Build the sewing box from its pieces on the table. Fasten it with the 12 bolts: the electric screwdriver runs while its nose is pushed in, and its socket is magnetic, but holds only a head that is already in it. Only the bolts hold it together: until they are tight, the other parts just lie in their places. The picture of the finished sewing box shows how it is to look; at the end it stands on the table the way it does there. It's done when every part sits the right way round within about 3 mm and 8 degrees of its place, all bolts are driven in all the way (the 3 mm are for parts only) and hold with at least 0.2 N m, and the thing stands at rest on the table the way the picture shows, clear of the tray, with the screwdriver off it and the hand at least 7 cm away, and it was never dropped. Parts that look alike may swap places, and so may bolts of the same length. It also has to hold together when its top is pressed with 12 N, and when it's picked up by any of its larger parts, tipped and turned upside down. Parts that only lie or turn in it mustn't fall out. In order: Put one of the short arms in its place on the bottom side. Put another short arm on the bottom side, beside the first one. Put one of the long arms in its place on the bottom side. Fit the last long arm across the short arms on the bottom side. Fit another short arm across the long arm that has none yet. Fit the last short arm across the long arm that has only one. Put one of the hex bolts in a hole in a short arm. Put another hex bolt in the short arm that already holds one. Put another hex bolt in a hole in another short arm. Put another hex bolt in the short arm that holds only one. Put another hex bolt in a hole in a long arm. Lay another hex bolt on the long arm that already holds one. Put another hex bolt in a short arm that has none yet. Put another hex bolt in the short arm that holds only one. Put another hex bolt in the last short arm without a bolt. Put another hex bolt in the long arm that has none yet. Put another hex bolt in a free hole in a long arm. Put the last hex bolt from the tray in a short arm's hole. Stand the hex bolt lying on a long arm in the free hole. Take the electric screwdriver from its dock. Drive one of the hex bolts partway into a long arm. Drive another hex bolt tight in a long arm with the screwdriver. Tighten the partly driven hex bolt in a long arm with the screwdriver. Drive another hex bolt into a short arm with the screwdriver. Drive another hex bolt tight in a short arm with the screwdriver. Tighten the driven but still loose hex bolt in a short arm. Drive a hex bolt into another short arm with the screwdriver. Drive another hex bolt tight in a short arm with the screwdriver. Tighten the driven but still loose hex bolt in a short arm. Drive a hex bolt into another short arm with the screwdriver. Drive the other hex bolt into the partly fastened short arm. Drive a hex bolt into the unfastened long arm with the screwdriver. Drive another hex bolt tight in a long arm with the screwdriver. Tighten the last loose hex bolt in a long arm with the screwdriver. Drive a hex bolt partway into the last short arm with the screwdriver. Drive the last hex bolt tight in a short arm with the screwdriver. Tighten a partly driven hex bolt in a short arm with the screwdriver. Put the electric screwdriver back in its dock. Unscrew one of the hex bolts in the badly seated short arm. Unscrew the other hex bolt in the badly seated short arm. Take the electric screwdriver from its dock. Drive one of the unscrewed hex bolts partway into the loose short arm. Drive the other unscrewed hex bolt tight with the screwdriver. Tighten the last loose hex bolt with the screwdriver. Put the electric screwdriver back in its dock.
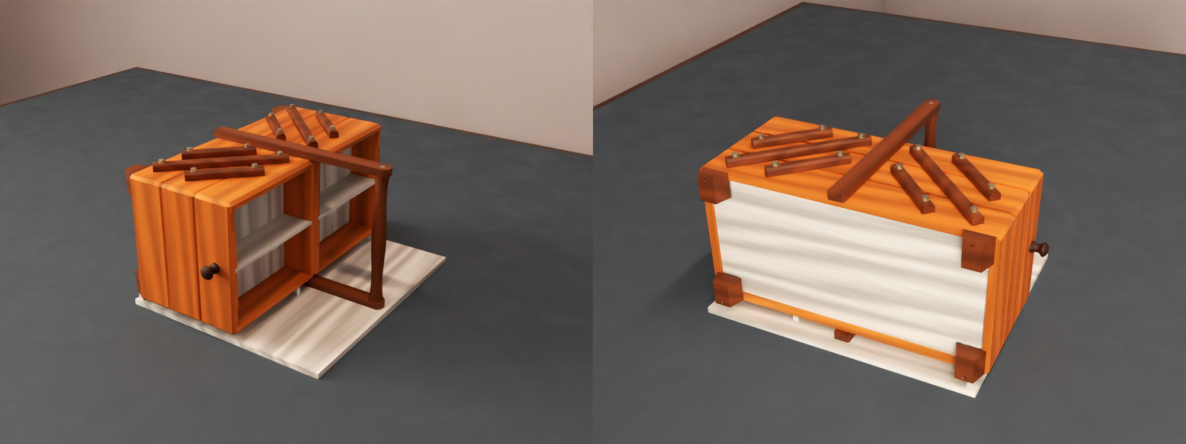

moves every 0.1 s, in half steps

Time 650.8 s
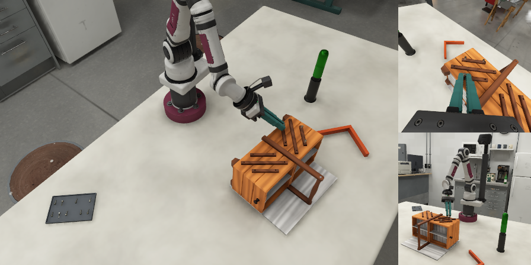C551 R556687405572568491496491400006

hold
R500500500504500499500
hold
R500500500
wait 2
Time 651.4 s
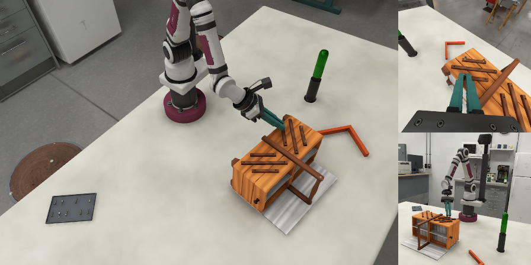C551 R556687405573568493496495400006

R500496500
R500492500
R500490500
R500490500
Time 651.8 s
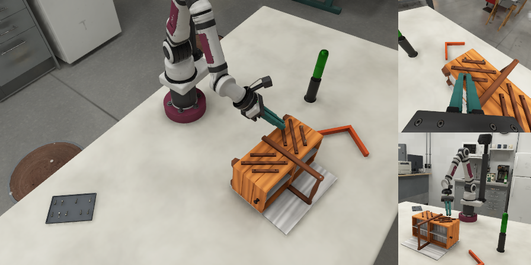C551 R556686405573568493496495400006

hold
R500498500
hold
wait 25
R498504501
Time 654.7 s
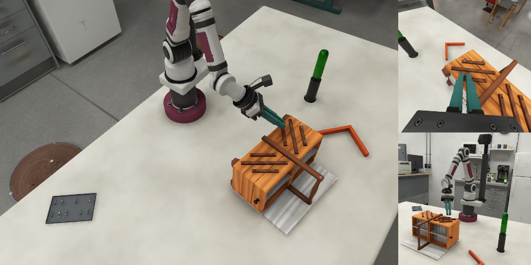C551 R556685405573568493496495400006

R497508502498500501500
R498508501
R502506499
hold
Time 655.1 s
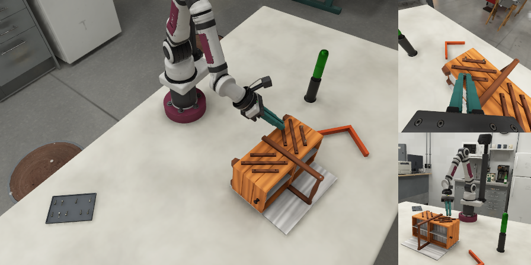C551 R555687405573569493496494400006

R500500500
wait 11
R500502500
R502506499
R502508499497500500500
